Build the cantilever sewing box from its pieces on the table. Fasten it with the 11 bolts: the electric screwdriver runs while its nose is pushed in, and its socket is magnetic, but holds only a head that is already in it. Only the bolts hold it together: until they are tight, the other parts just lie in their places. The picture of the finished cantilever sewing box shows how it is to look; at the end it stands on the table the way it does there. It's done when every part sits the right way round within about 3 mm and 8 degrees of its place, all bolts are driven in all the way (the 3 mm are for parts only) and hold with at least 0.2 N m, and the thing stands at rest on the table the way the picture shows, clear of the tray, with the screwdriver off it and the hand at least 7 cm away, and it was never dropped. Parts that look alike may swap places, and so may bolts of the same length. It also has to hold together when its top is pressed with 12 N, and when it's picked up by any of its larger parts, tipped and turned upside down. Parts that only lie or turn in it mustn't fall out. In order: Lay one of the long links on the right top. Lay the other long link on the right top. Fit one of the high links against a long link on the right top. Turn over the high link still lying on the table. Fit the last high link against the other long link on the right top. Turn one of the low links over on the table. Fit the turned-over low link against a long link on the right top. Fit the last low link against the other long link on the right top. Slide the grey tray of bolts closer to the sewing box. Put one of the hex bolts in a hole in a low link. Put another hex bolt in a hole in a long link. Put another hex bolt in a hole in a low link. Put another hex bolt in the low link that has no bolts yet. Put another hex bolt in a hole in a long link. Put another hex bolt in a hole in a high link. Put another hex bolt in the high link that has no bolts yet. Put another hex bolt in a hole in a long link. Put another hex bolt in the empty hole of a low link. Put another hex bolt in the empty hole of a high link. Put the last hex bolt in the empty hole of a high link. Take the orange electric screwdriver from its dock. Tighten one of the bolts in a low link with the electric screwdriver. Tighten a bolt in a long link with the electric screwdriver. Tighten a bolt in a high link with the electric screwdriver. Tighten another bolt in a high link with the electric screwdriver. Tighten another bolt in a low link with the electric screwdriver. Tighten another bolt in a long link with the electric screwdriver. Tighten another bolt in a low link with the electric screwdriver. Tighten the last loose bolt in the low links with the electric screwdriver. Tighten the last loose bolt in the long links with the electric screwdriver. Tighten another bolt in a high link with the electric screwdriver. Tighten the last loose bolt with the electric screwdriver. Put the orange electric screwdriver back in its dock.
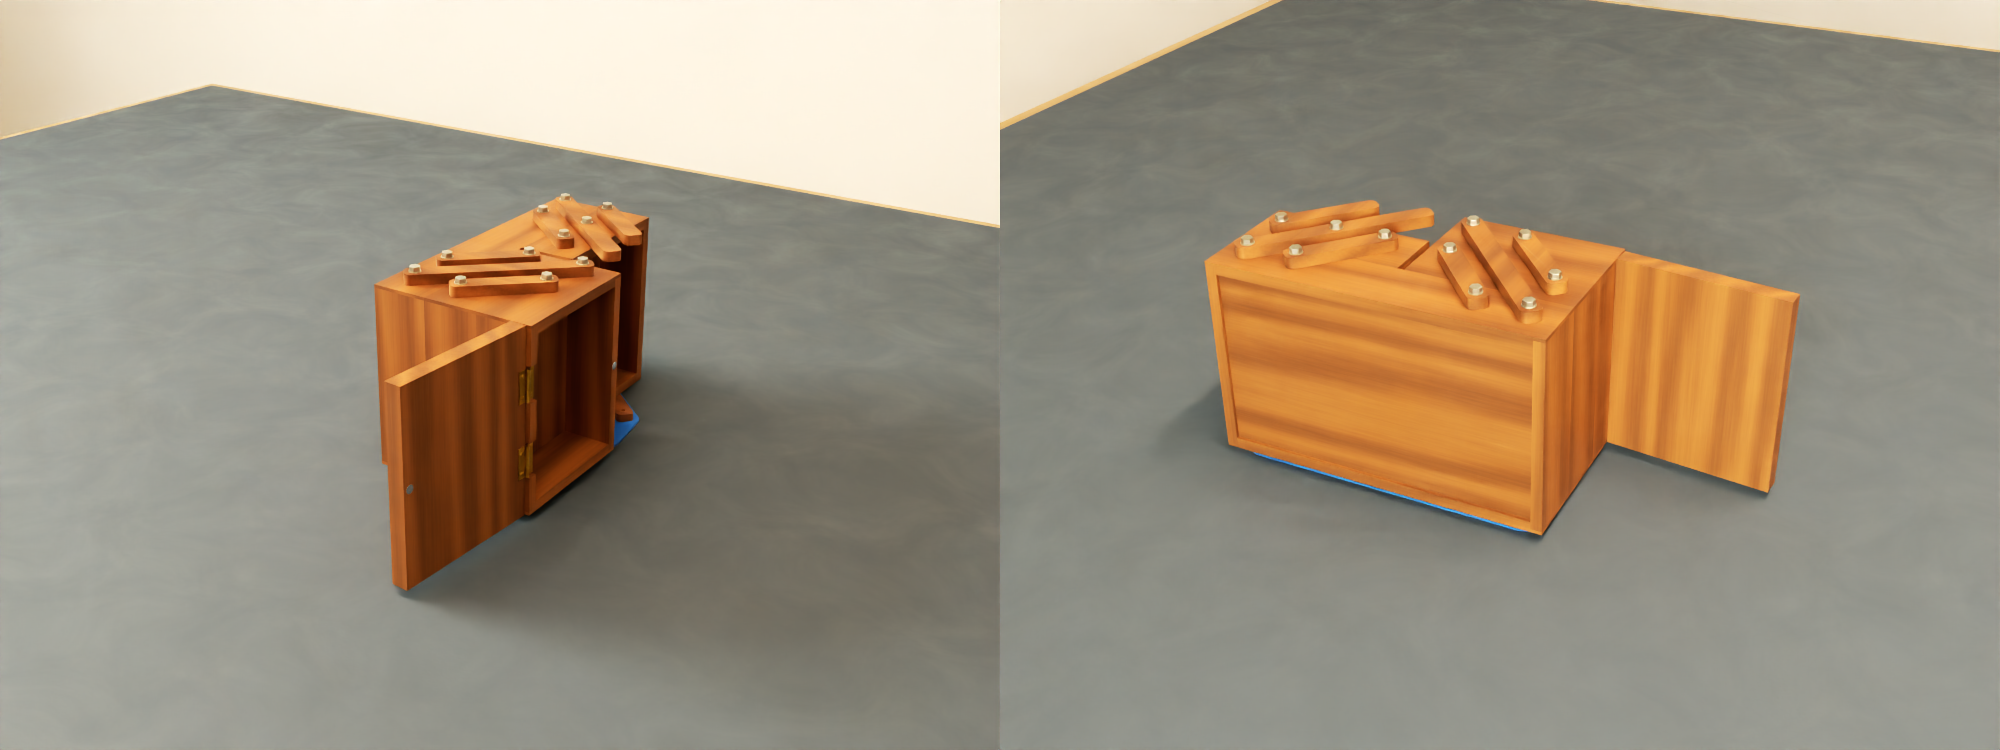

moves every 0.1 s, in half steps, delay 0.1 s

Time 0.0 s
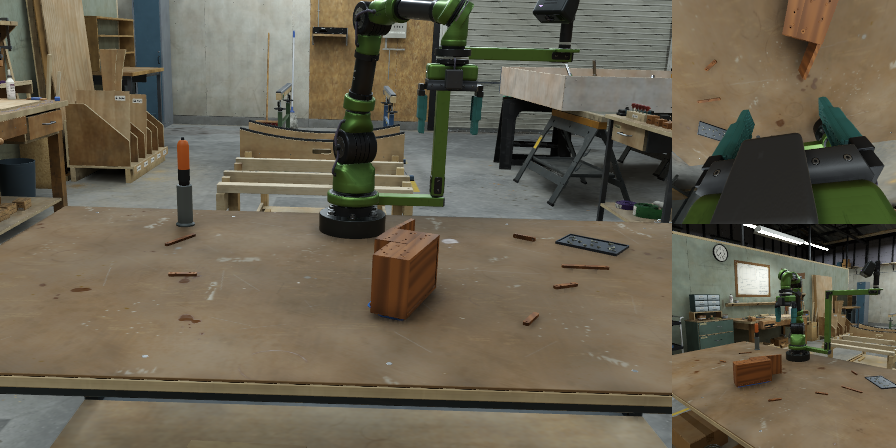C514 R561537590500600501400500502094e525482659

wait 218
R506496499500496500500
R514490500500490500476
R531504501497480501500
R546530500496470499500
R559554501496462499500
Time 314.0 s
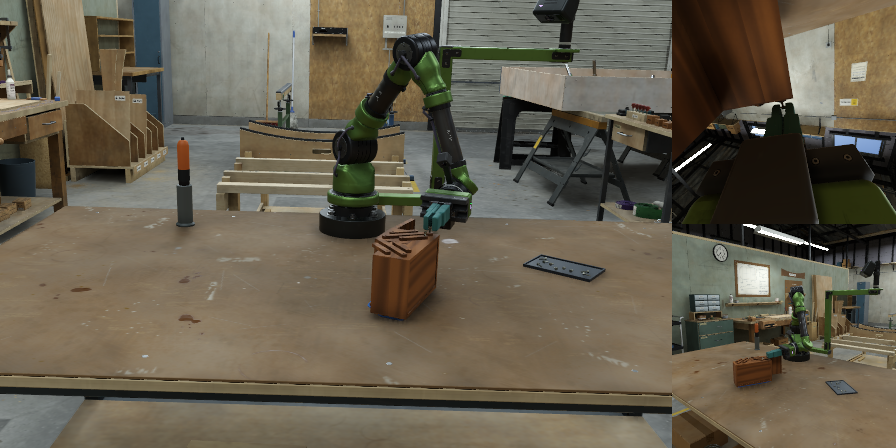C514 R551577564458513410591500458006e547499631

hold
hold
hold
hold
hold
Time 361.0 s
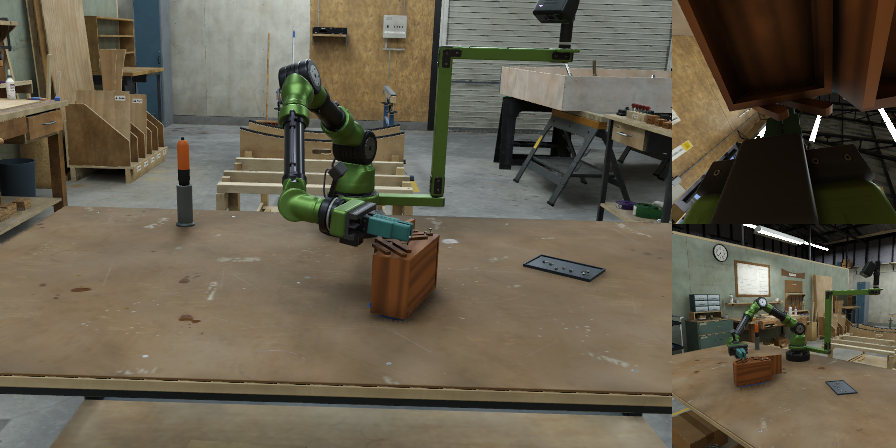C514 R538574536590509458542499591006e485515616

R502502501
hold
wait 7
R500502500
hold
R501502498
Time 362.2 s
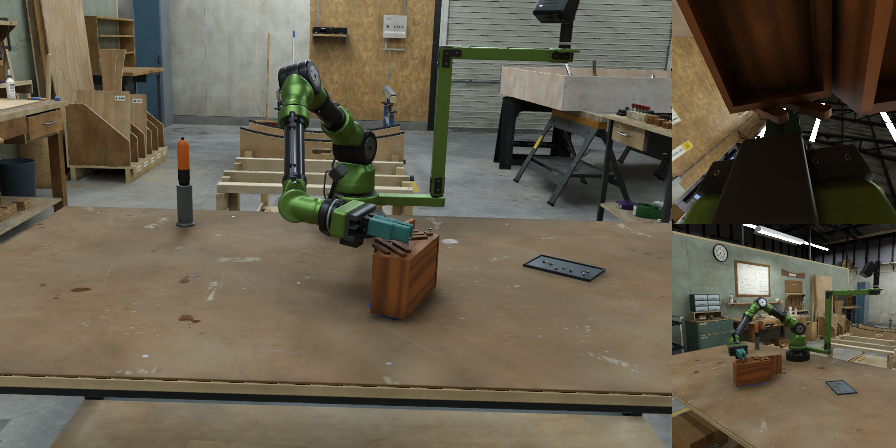C514 R538574536590509458542499591006e485515616

R501502498
R500502500
R500502500
R500504500
hold
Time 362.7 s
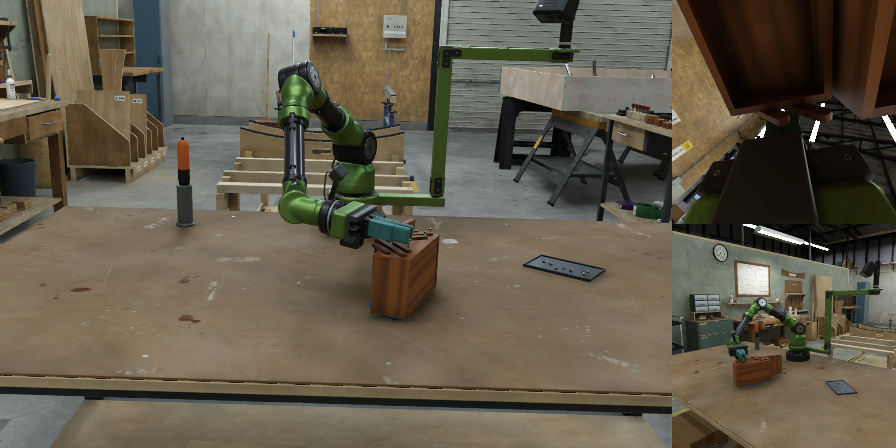C514 R538575536590509458542499591006e485515616

hold
R500502500
hold
R498502499
R498502499
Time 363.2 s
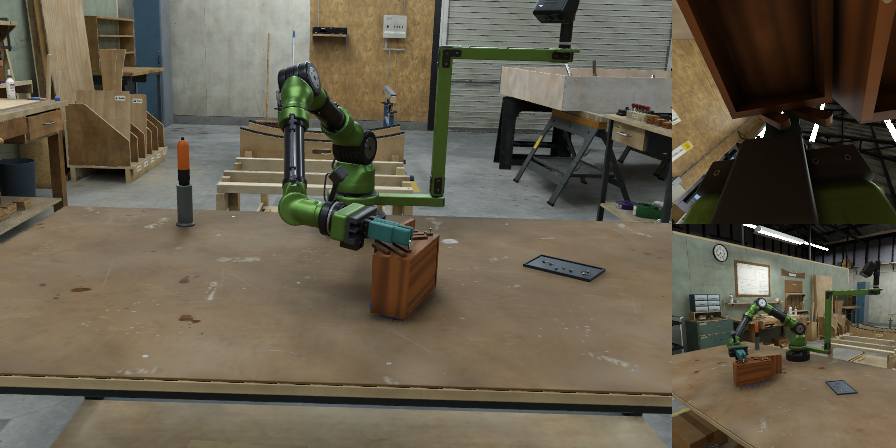C514 R538575536590509458542499591006e485516616

R499504502
hold
hold
R500502500
hold
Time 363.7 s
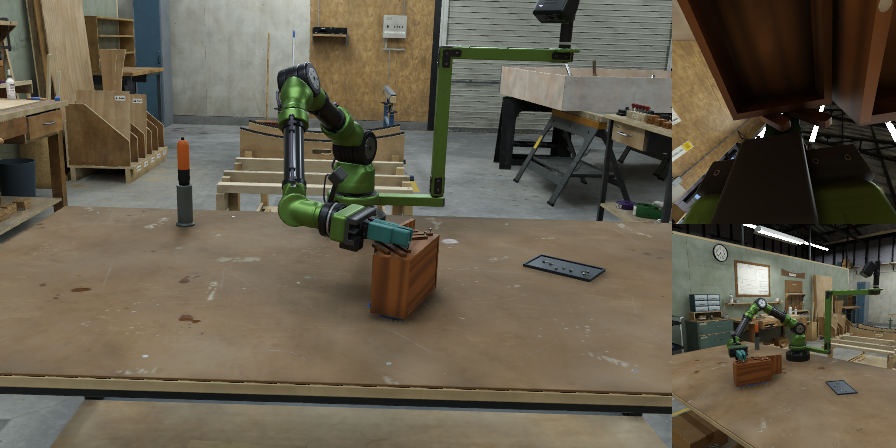C514 R538576536590509458542499591006e485516616

hold
hold
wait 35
R500500500500500500514
R500500500500500500507
hold
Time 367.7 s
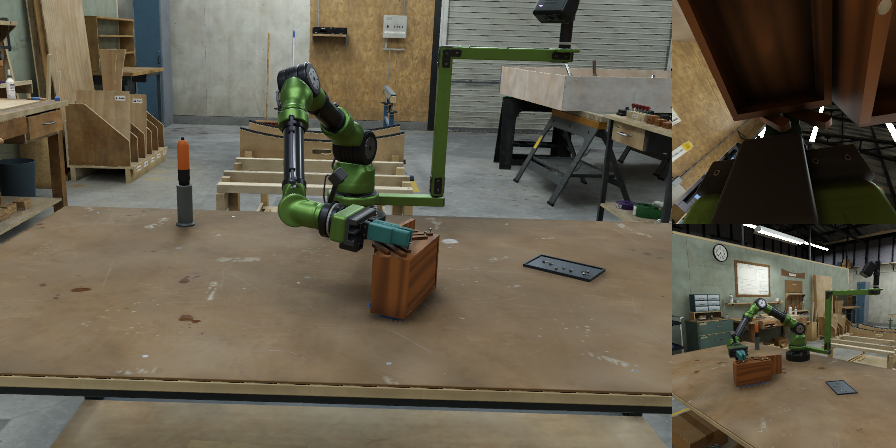C514 R538576536590509458542499591006e485516616

hold
hold
hold
hold
R500490500
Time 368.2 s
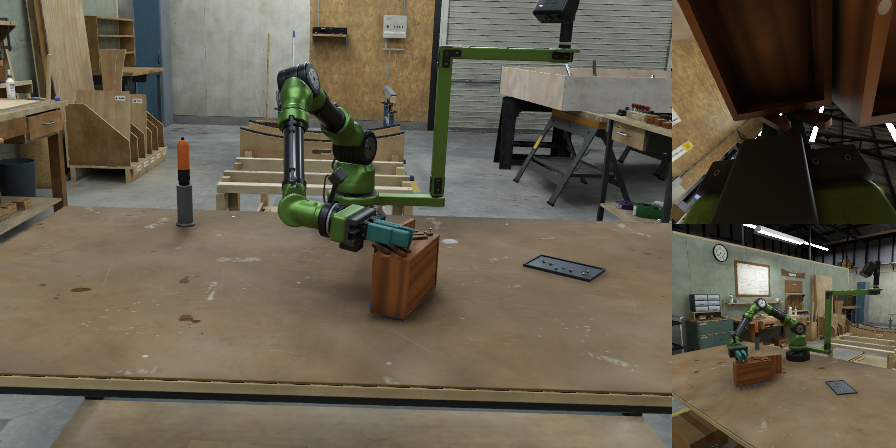C514 R538576536590509458542499591013e485516616

R502480501
R508470503501494506500
R517468507502486511513
R535474512504472522500
R553484519504460534500
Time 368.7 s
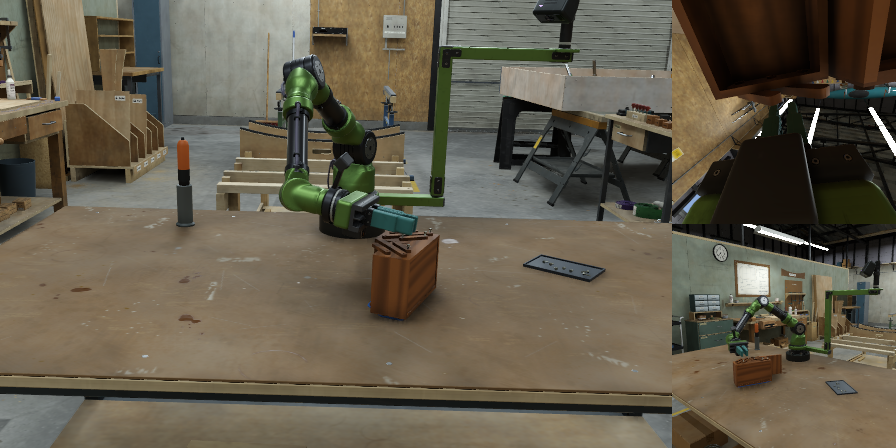C514 R542570537593518469532501595013e490511617

R567492526503450543500
R572496532499444548500
R575496539492442550500
R573494542485440550500
R572492546479440549500
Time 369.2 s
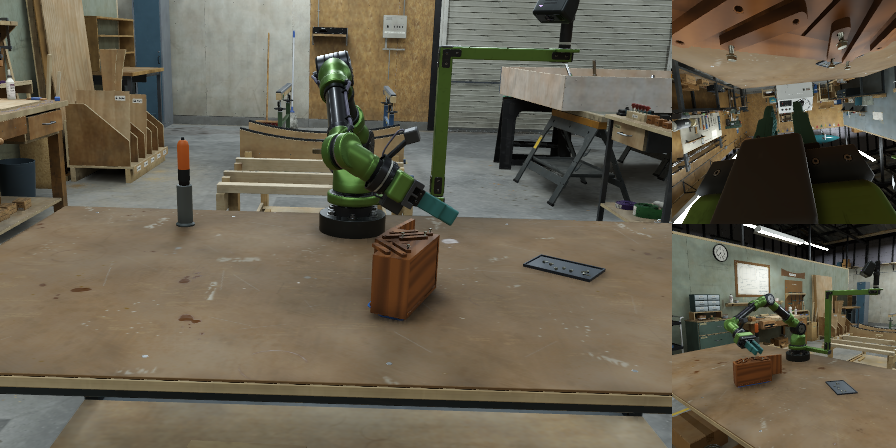C514 R559568545584553509485507599026e504510613

R571494548476442546500
R570496550471442543500
R568500549466442540500
R570500547460442534500
R572500546457442529500
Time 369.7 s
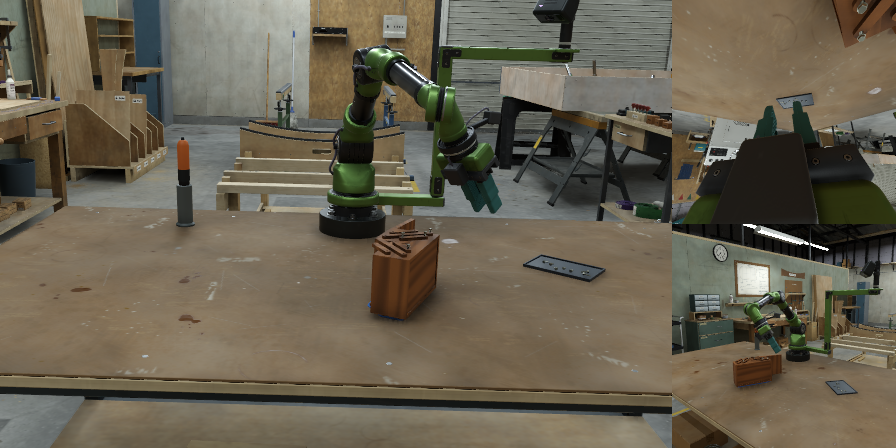C514 R579567558545586525433514573026e524506615

R577500547457438521500
R582500546458436515500
R589504543464432507500
R593508544470430501500
R595516545479428498500
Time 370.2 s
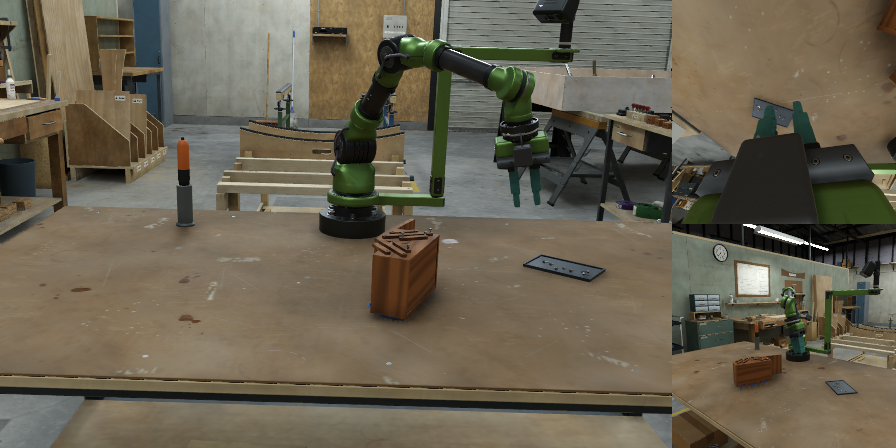C514 R601567571521597509403520515026e538500625

R592524545489428498500
R583542544497432498500
R576556544501438498500
R567570543500444500500
R560580540500450500500
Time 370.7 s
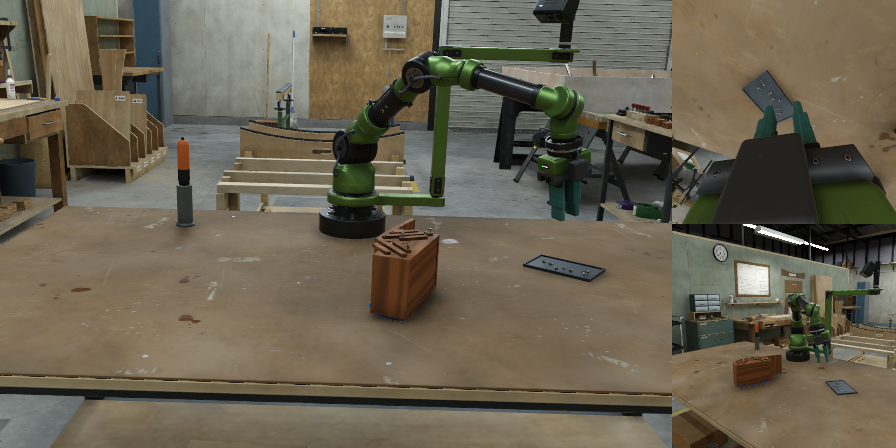C514 R623578583516598514414521454026e551509622

R551584539500456500500
R543582536501460498500
R536574532499466497500
R531566526498474499500
R520552516500482500500
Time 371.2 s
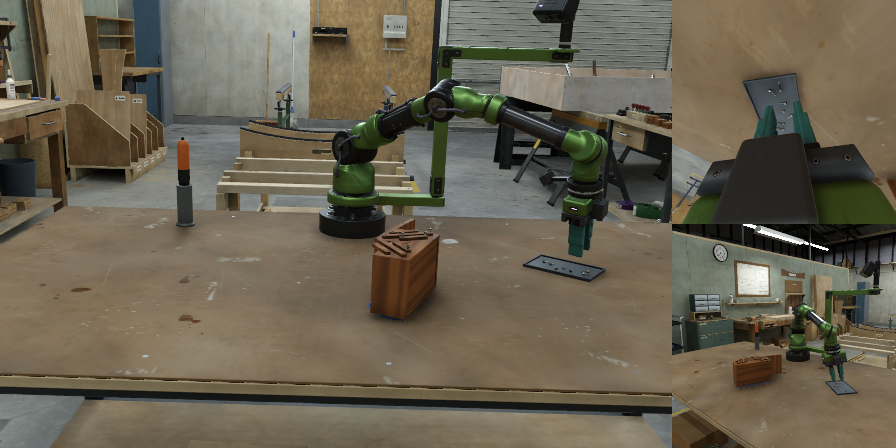C514 R635599593510598519437521425026e563524620

R510538507500490500500
R505520503
hold
hold
hold
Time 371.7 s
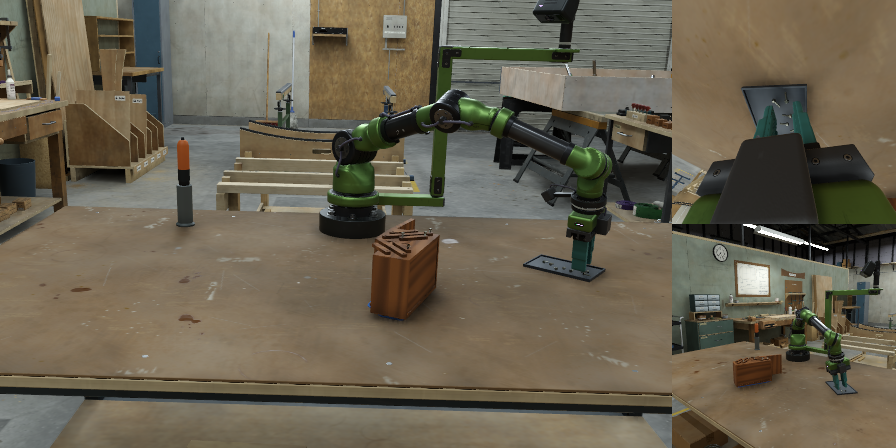C514 R637606595509598520442521421026e567529620

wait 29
R498502499500498500485
R499504497500494500500
R499506497
R498508499
R498508499
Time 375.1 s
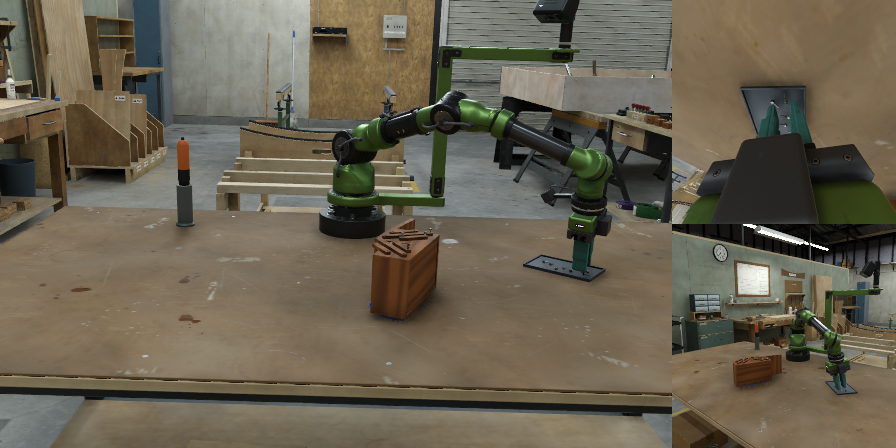C514 R637607594508598520444521420011e567530620

R500508500
R502508501
R500508500
R500508500
R500508500
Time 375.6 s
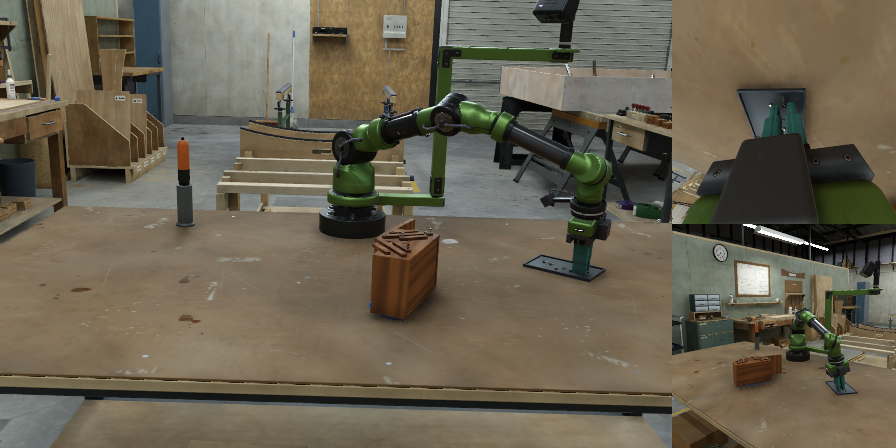C514 R637609594509598520444521420011e567531619

R500508500
hold
R500504500500498500489
hold
hold
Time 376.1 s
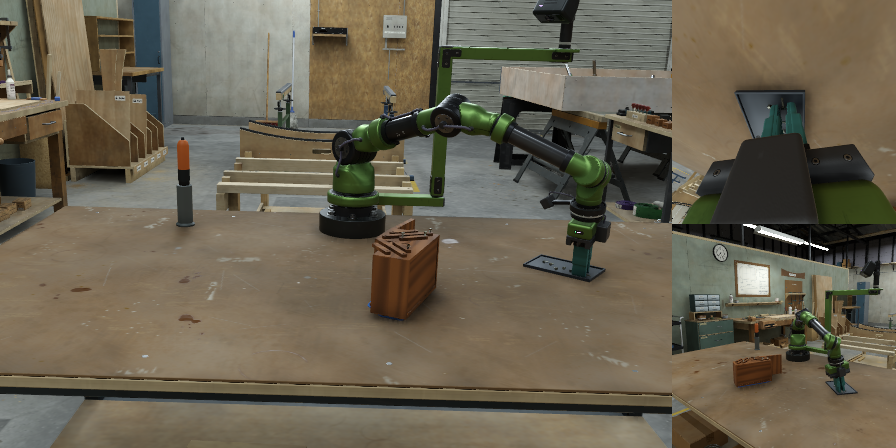C514 R637610594508598520444521420011e567531619

hold
hold
hold
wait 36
R501498503
R501490503
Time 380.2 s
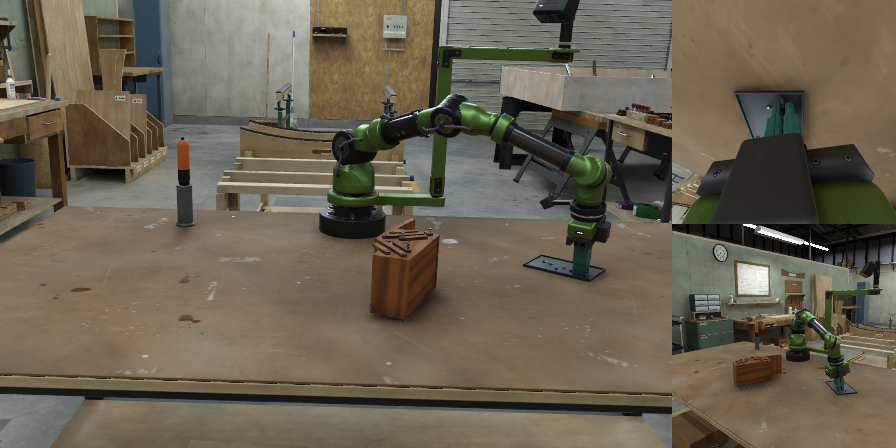C514 R637610594508598519444521419006e567531619

R500474500500502500500
R496458495500506500500
R486444488500514500500
R475434480502522501500e469460496
R465424469500530500500
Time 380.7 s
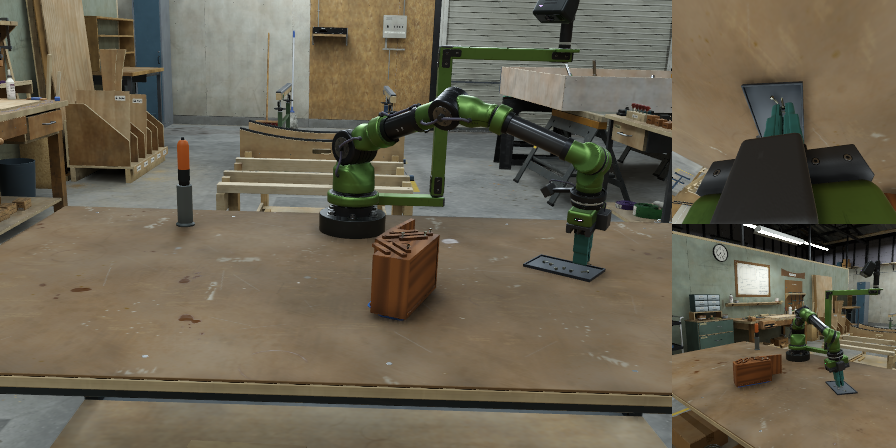C514 R636602593509598519441521422006e565527620

R457418464500534500500
R451414462500540500500
R446416459502544501500
R439424459502548501500
R430432460500554500500
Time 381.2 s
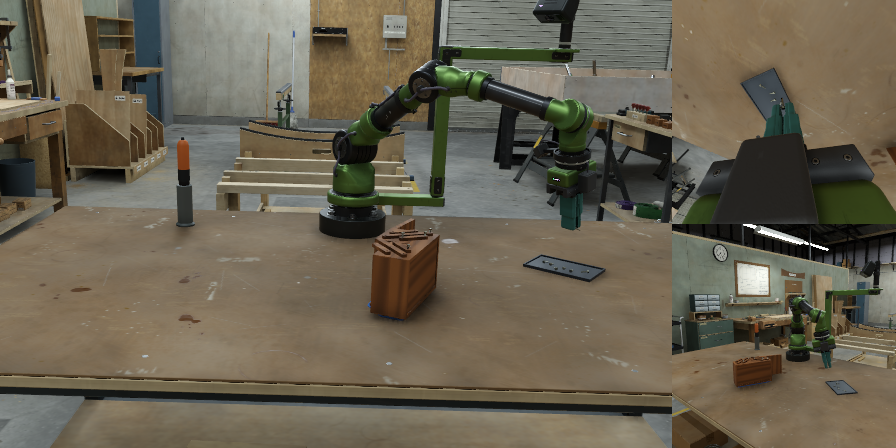C514 R624580584515598515418521446006e554513621

R420448458502560501500
R411464457505566503500
R405478455512568503500
R404486457522568503500
R408494457532566500500
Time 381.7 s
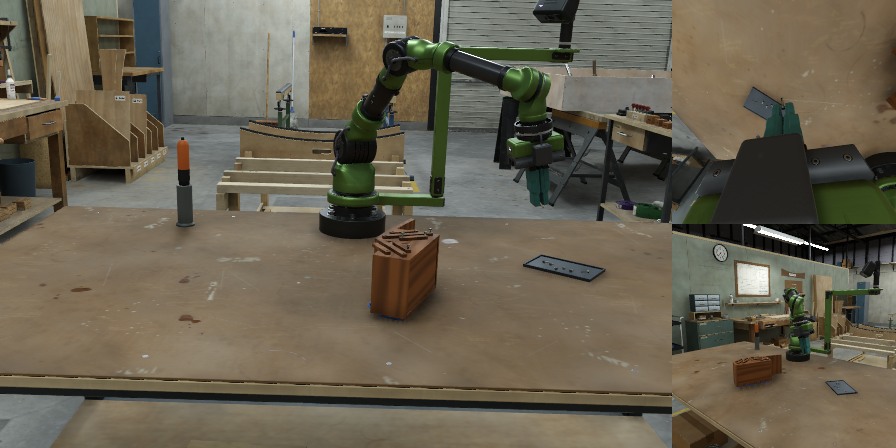C514 R603567572521597509402521500006e540501625

R413498458539564495500
R417502456545560487500
R422502452547558481500
R426502452544556474500
R429504452541556468500
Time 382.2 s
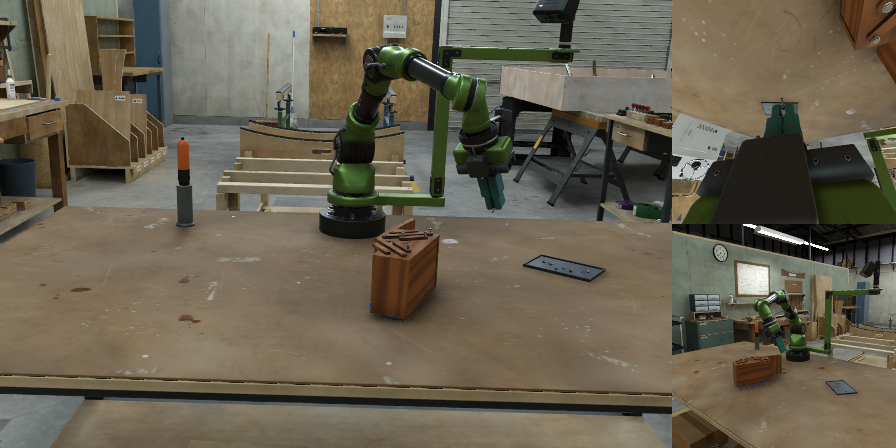C514 R580566559538588527422515561006e528506616

R428504449537556463500
R428506449534558460500
R428506454529558457500
R427506458522558452500
R426504462515556452500e415506515
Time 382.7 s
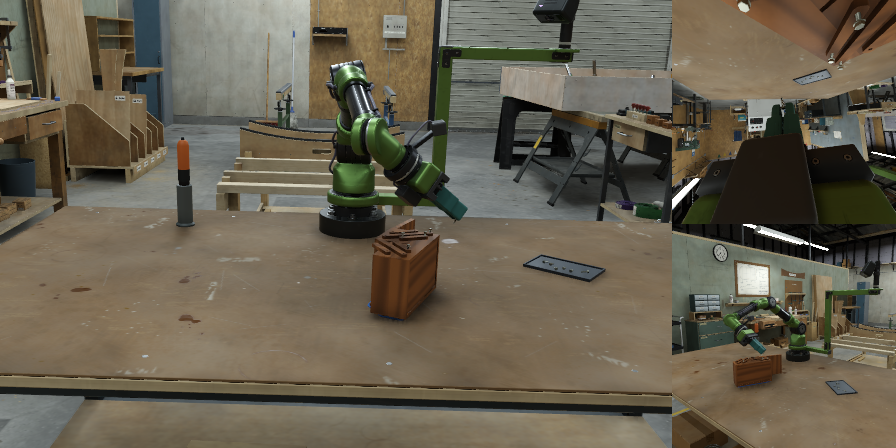C514 R560567546579558522468507595006e509514609

R427504465511556452500
R433504471507550457500
R440506479503542463500
R457512485500530476500
R475520490498520484500
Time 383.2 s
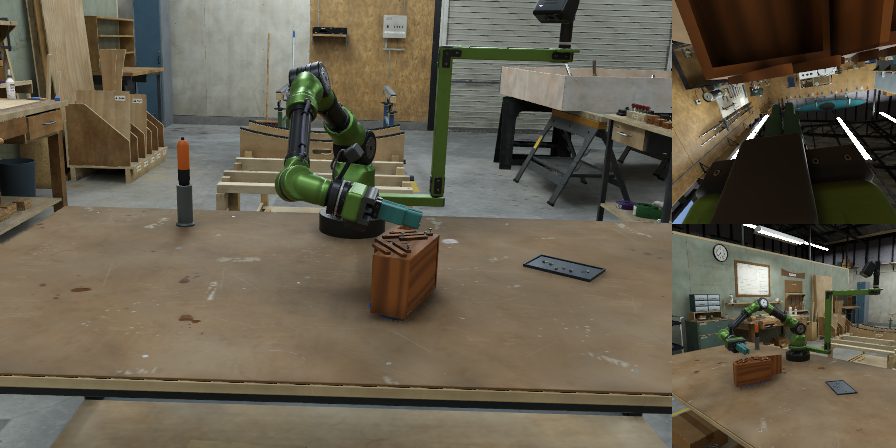C514 R540569537596518480520500598006e488516614

R489516495498510492500
hold
hold
hold
hold
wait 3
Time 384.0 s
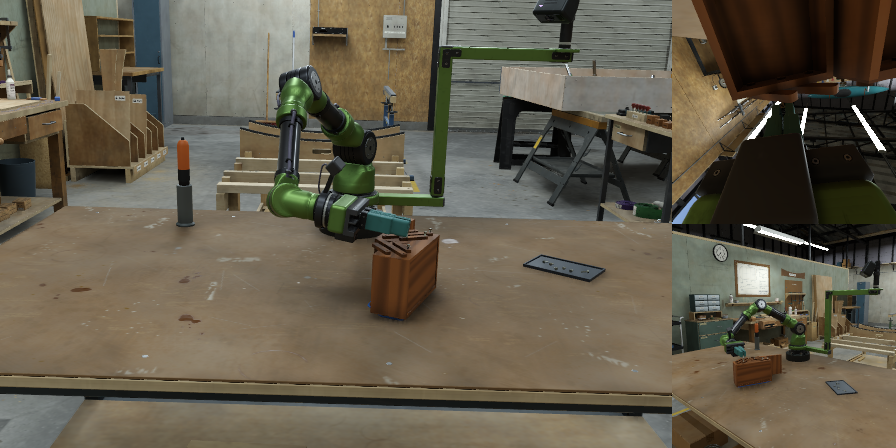C514 R537572536596513474526500596006e486518614

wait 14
R499502494
R496504485
R493504478
R492504476
R492506476
R492510480
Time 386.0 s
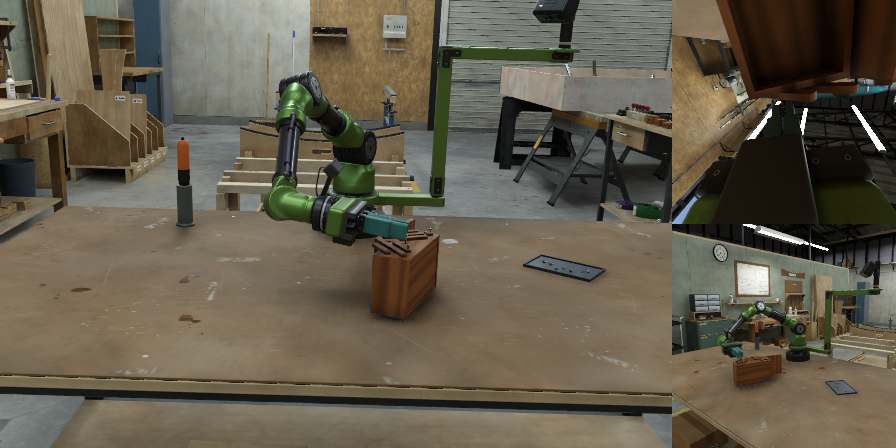C514 R536572532596513474526500597006e486521612

R495510487
R499506494
R501504498
R500504500
R500504500
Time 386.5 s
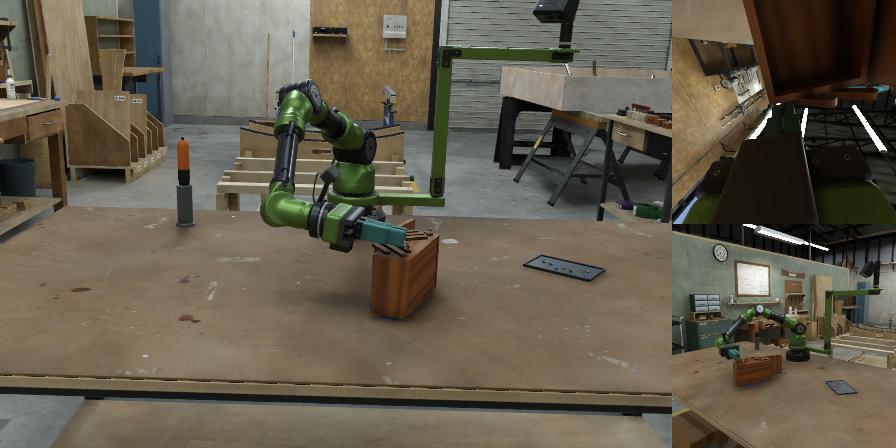C514 R535574529596513474526500596006e486525610

hold
hold
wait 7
R500502500
hold
R500502500
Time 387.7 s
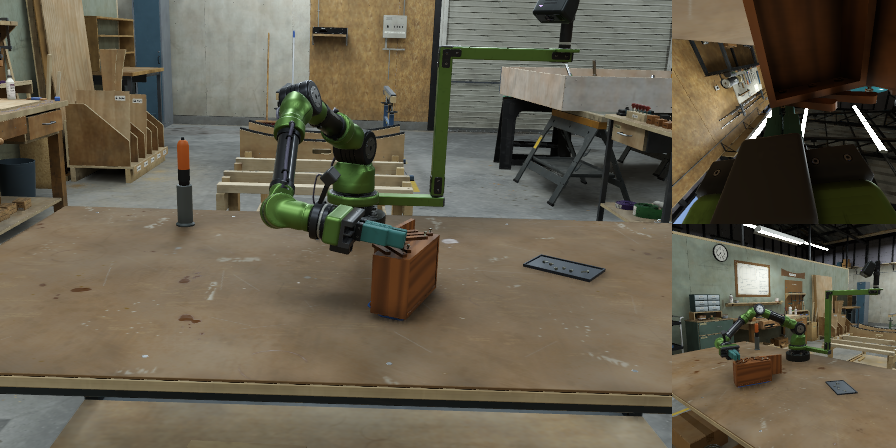C514 R535575529596513474526500596006e486525610

R500502500
hold
R500502500
R500502500
R500502500
R500502500
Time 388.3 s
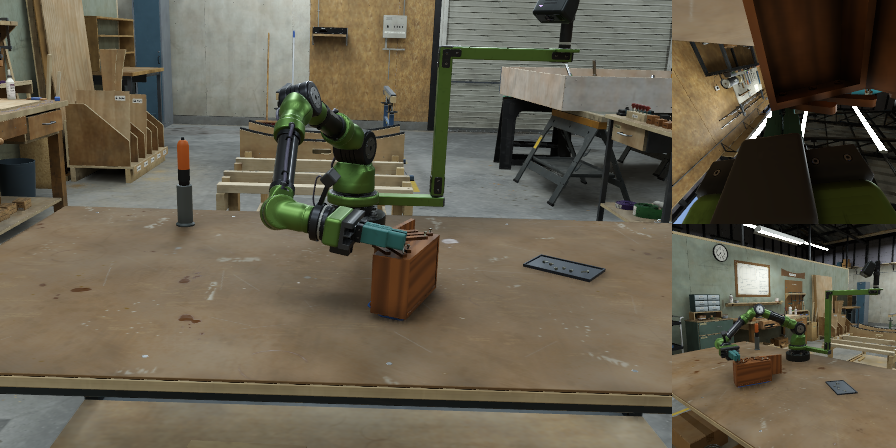C514 R535576529596513474526500596006e486525609

R500502500
R500502500
R500502500
R500502500
R500502500
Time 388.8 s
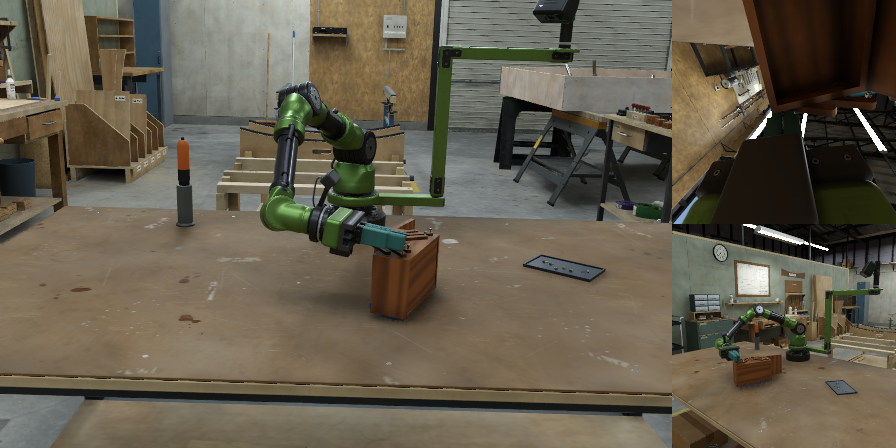C514 R535576529596513474526500596006e486526609

R500502500
R500504500
hold
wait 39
R500502500500500500514
R500502500500500500507
